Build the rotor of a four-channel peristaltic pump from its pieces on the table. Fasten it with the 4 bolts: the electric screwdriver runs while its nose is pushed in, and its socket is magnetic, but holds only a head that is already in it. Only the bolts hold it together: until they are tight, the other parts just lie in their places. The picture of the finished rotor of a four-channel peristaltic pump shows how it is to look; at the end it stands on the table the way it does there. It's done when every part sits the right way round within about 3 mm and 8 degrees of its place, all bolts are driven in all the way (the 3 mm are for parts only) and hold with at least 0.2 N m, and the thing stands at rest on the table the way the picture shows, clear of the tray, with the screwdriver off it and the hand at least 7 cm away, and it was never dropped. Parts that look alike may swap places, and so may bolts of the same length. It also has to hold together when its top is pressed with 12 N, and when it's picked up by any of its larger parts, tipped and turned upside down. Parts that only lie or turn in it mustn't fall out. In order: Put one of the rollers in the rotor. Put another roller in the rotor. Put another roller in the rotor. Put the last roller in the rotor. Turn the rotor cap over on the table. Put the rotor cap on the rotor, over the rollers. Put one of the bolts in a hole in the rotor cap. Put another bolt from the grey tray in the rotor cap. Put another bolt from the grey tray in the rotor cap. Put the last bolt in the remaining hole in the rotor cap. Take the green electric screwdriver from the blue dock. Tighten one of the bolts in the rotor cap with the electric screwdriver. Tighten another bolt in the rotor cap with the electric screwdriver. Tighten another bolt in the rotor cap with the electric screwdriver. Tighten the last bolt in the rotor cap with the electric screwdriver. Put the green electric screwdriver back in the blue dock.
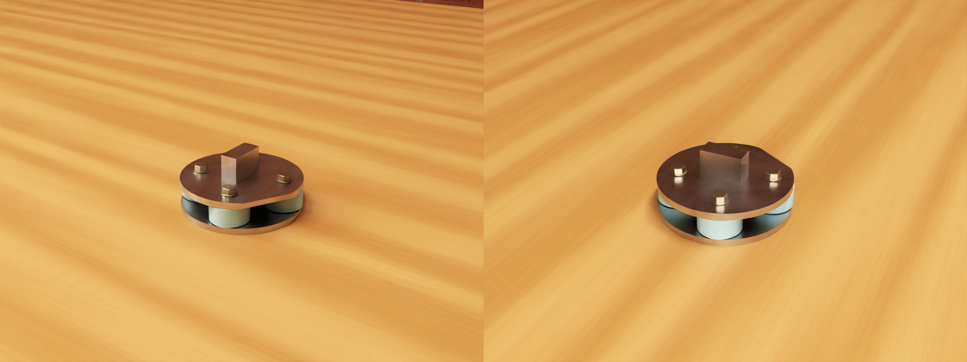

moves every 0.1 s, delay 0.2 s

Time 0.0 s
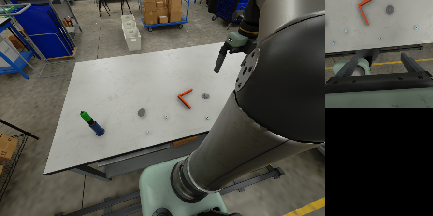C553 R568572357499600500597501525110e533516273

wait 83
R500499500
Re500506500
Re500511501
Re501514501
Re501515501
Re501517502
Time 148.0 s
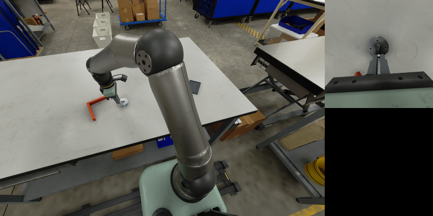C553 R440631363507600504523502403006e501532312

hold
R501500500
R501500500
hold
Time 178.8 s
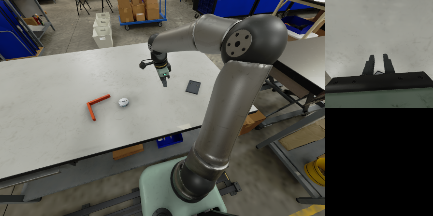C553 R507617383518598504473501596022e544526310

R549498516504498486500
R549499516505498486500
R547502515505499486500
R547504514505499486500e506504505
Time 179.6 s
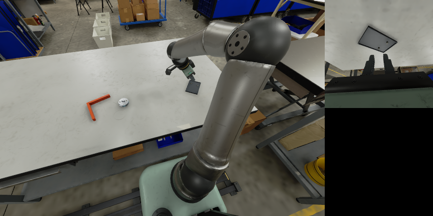C553 R550619396556581518469500595022e547527311

R516517507504499489500
R510515504503499491500
R505509502502499495500
hold
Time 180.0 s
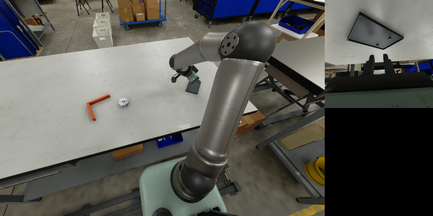C553 R560626400568569523467500595022e547531318

hold
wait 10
R500500500500500500489
R500504499
R500508499
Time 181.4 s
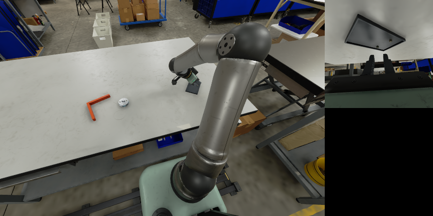C553 R561628400570567525467500594022e547532320

R501510499
R501511499
R500509499500501500500
R500507500
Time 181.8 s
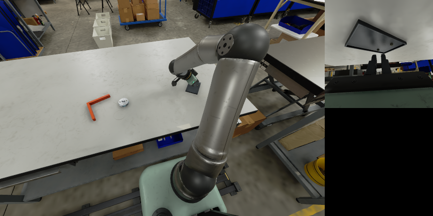C553 R561631400570567524467500594011e547533321

R500505500
R500504499
hold
hold
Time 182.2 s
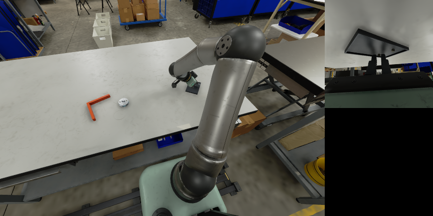C553 R561634400570567524468500595011e547534323

R499502500500500500489
hold
hold
hold
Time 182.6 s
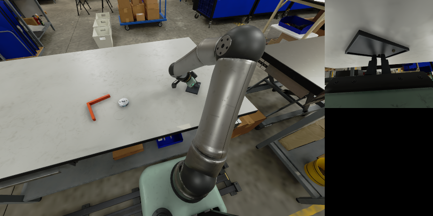C553 R561634400571567524468500595006e547534323

hold
R500500500
R500498500e504500498
R501494500
R501491500
R500489500
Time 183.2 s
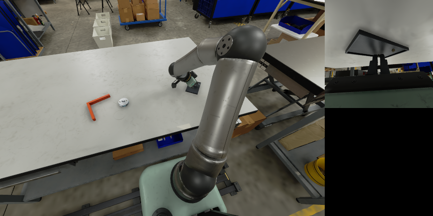C553 R561633400570567524468500595006e548534323

R500488500
R500492500
hold
hold
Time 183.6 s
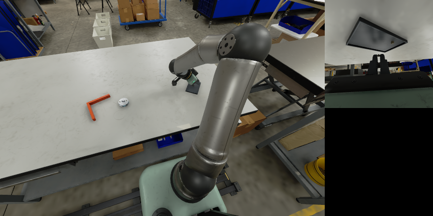C553 R561629400570567524468500595006e548532320

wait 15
R500499500
R494493499499497502500
R486485496498493504500
R479480494498490505500
R475479492497489507500
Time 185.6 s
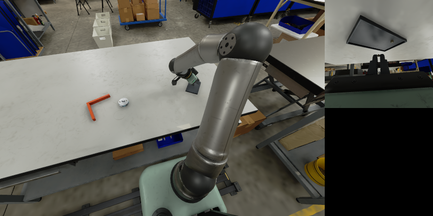C553 R560627399569568525466500594006e547531318

R469481491496487508500
R463484489495485508500
R458489488495485508500
R456493488494485508500e494492482
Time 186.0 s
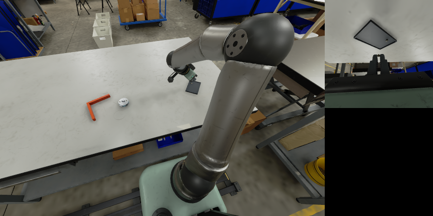C553 R549619396557575533450500587006e544524306

R455497488493485507500
R454500487493485507500
R453501487493485507500
R454501487493485507500
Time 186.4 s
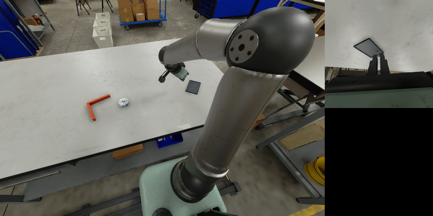C553 R530615391540584537432501573006e541521298

R453500488492484506500e503502504
R452499488492484505500
R453500488491485505500
R452499487491485505500
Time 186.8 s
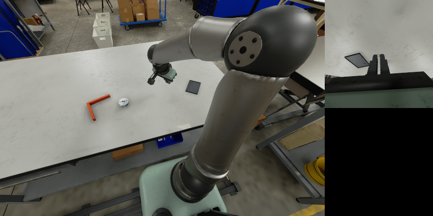C553 R509615385523591535416500555006e540520297

R454501488491485504500
R454502487491485503500
R452502487491485503500
R452500487491485502500
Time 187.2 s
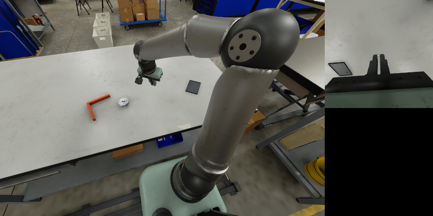C553 R488615379510596527406501534006e540523304

R453502488491485502500e492519537
R453505488490485501500
R457510489490485500500
R461514490491485500500
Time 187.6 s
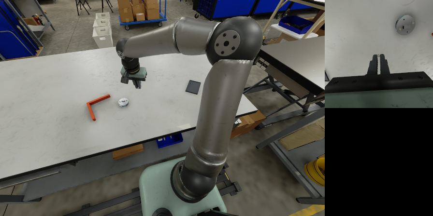C553 R467615373502599515401501511006e538530318

R469516492492486500500
R476516493492487500500
R484514496493489500500
R490512498495491499500
